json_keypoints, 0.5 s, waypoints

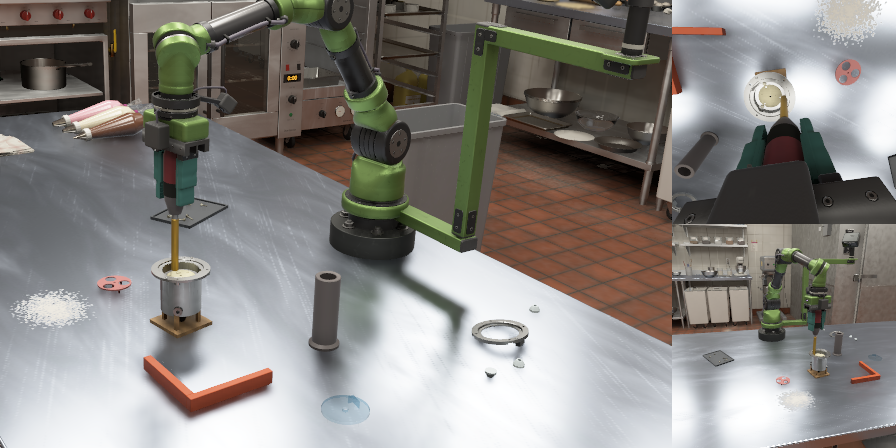R 477 96 211, 1 -1 -100, 25 -97 1, 36. Camera 1037 1230 657, -57 -74 -36, -81 59 6
{"arm": {"points": [475.9, 97.5, 330.8, 470.6, 123.3, 210.5, 484.3, 69.5, 211.2]}}

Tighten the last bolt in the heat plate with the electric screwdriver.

{"arm": {"points": [476.3, 97.1, 317.1, 471.8, 118.7, 197.0, 483.0, 74.7, 197.3]}}
